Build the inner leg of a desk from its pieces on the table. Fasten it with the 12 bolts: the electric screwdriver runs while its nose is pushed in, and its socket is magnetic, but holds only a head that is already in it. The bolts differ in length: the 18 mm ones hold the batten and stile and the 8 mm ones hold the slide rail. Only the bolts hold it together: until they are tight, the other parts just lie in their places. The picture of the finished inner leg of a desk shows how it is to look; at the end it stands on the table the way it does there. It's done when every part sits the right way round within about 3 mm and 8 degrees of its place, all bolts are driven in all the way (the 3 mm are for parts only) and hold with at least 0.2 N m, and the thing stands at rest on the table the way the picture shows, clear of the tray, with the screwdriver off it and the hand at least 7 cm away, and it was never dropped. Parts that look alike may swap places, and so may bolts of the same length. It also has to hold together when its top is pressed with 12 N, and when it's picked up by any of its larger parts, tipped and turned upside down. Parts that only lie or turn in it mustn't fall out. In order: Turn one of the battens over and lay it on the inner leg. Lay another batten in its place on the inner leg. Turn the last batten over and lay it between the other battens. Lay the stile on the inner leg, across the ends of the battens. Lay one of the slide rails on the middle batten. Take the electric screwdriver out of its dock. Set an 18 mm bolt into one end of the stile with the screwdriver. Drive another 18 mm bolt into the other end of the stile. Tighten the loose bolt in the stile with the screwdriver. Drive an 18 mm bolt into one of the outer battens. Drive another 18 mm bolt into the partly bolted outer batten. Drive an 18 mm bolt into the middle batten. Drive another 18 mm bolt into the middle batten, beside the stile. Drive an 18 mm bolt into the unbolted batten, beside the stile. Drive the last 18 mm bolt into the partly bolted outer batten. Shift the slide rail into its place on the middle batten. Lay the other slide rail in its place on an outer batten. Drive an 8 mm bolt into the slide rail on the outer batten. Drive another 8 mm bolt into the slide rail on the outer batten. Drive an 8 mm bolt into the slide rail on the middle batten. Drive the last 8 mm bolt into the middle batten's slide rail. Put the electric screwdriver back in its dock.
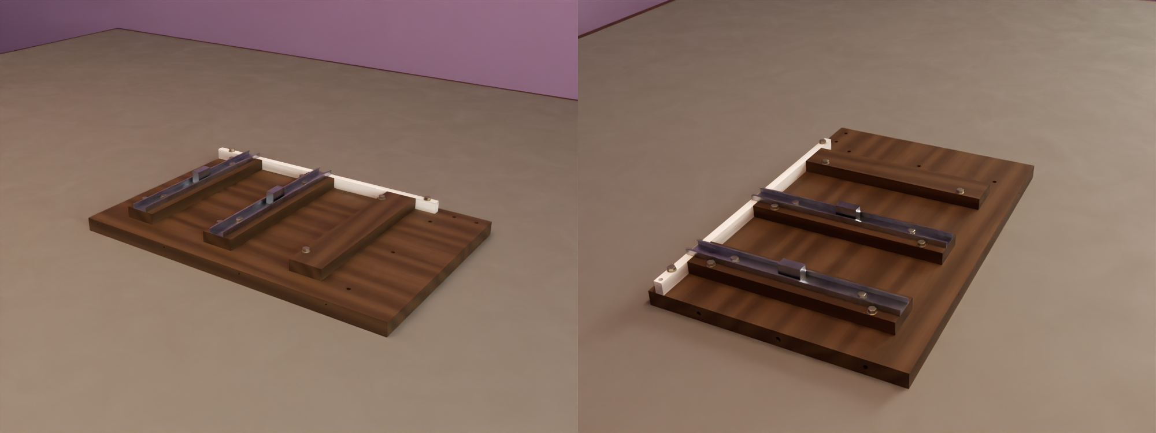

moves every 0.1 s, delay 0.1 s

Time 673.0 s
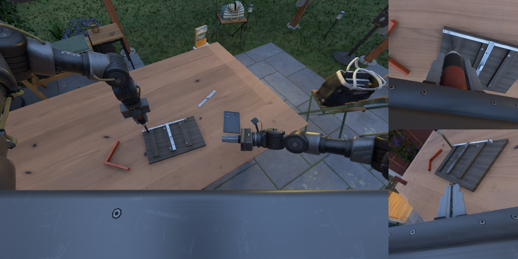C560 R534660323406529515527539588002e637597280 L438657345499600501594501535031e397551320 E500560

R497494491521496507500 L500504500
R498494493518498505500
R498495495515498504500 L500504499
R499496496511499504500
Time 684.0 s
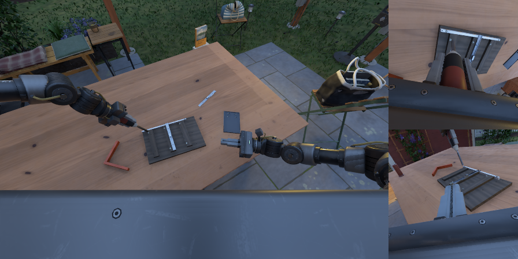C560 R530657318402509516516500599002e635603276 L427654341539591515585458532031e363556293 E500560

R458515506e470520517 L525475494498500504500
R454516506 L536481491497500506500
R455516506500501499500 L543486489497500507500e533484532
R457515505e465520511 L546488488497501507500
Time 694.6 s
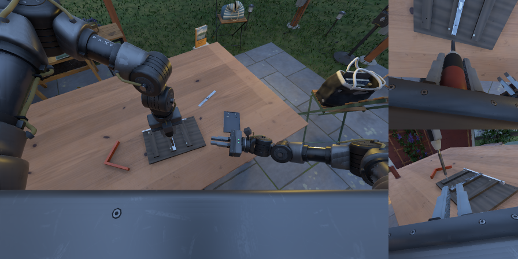C560 R522656319402509517517500599013e631605280 L473640318500600501594500535031e422539326 E500560

R511491497 L453509491
R504495499 L459512492e462507488
R501498499 L467515494
L482514497
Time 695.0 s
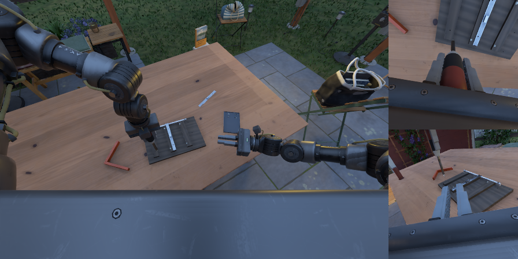C560 R527651318402509517517500599013e636600278 L454644315500600500594500535031e403542322 E500560

L494512498
L501507500
L501502500
R500500500
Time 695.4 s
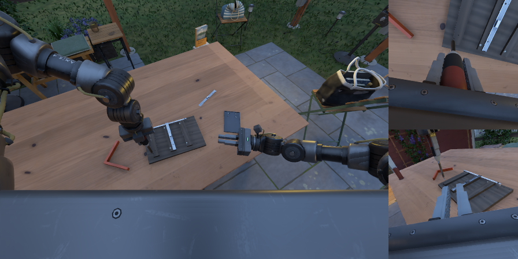C560 R527650318402509516517500599013e636600278 L449649314499600500594500535031e399546320 E500560

hold
hold
hold
hold
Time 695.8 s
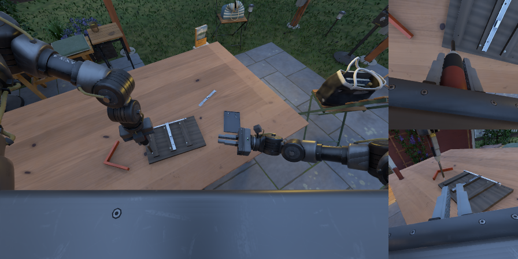C560 R527650318402509516516500599013e636600278 L449649314499600500594500535031e399546320 E500560

hold
hold
hold
hold
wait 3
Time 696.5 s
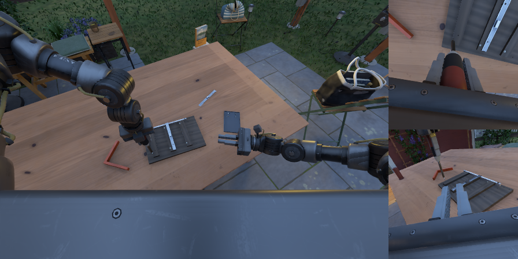C560 R527650318402509516517500599013e636600278 L449649314499600500594500535031e399546320 E500560

hold
hold
hold
hold
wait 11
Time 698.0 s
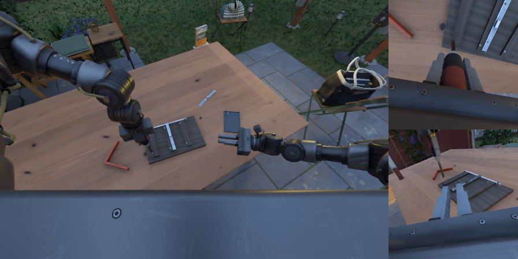C560 R527650318402509516517500599013e636600278 L449649314499600500594500535031e399546320 E500560

hold
hold
hold
hold
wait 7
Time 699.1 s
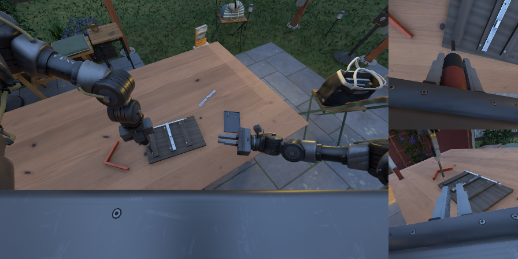C560 R527650318402509516517500599013e636600278 L449649314499600500594500535031e399546320 E500560

hold
hold
hold
hold
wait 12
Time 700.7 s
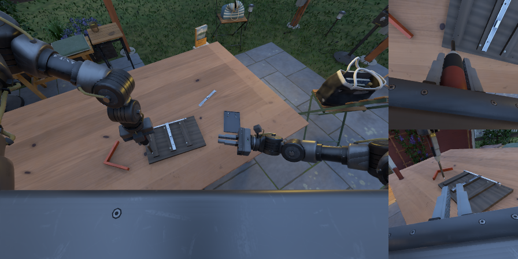C560 R527650318402509516517500599013e636600278 L449649314499600500594500535031e399546320 E500560

hold
L500500500
L501503501
L501505501
L501505501
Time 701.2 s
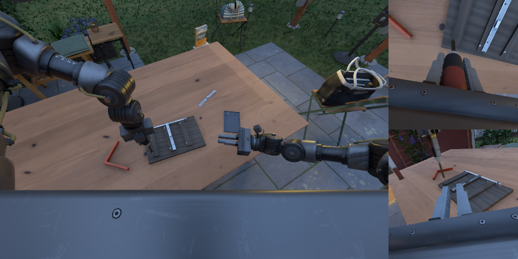C560 R527650318402509516517500599013e636600278 L449650314499600500594500535031e399546320 E500560

L500504501
L500504500
L500504500
L500504500
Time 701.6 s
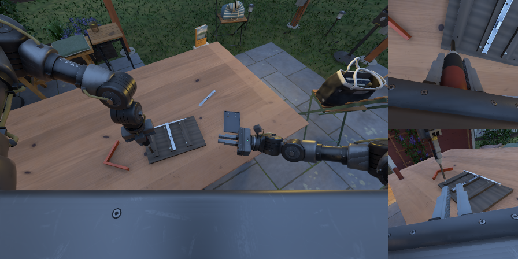C560 R527650318402509516517500599013e636600278 L449652315499600500594501535031e399549321 E500560

L500503500
hold
hold
hold
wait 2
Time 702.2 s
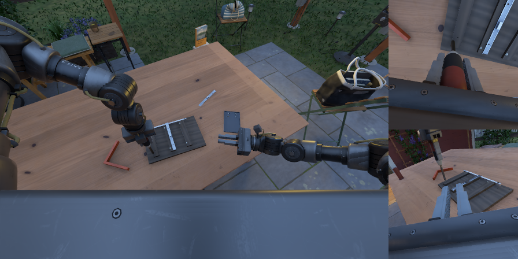C560 R527650318402509516517500599013e636600278 L449653315499600500594501535031e400550321 E500560

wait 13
L500500500
L500502500
L500503500
L500504500
L500504500
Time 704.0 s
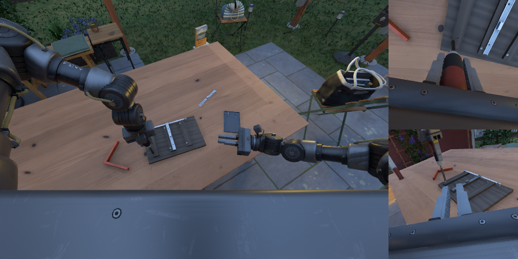C560 R527650318402509516517500599013e636600278 L449655315499600500594501535031e400551321 E500560

L500504500
L500504500
L500504500
hold
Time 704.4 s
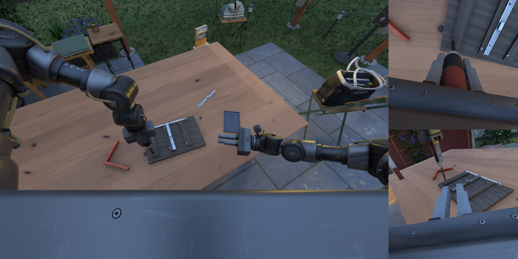C560 R527650318402509516517500599013e636600278 L449655315499600500594501535031e400552321 E500560

L500503500
hold
hold
hold
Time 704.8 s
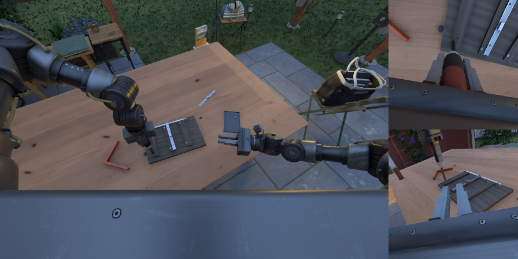C560 R527650318402509516517500599013e636600278 L449655315499600500594501535031e400552321 E500560

L500503500
hold
hold
hold
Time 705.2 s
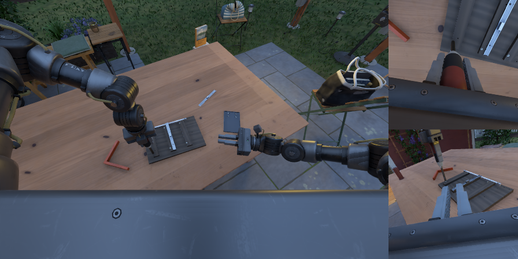C560 R527650318402509516517500599013e636600278 L449656315499600500594501535031e400552321 E500560

L500503500
hold
L500504500
hold
